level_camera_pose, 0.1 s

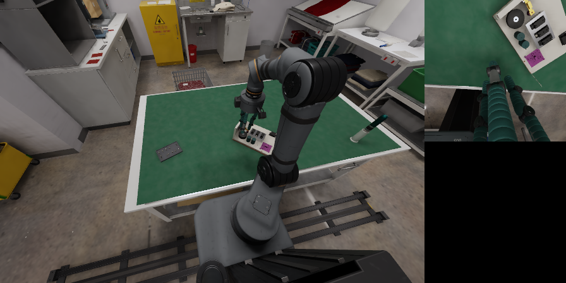R 166 543 495, 0 100 -1, 46 0 89, 34. Base. Camera 772, 0 80 60, 100 0 0
R542636374500600499546500589034 B500500500

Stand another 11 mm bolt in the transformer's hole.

R530640374499600500546500589034
